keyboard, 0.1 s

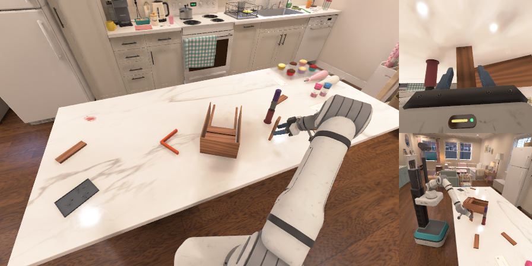R 425 653 687, -55 71 44, -62 0 -78, 57. Base. Head -2 45. Camera 730, 0 70 71, 100 0 0

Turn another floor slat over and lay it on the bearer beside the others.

> x40
